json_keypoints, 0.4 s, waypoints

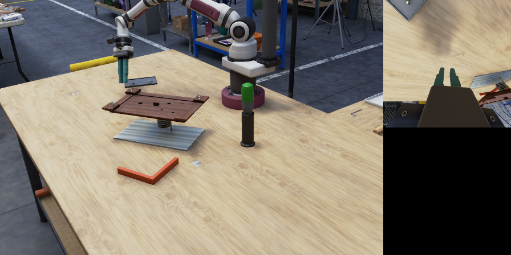R 354 -353 79, 29 36 -89, -44 88 21, 14. Camera 957 1205 667, -45 -77 -45, -84 53 -6
{"arm": {"points": [319.6, -395.5, 185.8, 361.9, -367.7, 75.6, 347.1, -338.0, 82.7]}}

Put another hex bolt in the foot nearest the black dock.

{"arm": {"points": [287.2, -485.4, 164.7, 289.4, -484.3, 43.6, 285.6, -451.0, 48.6]}}
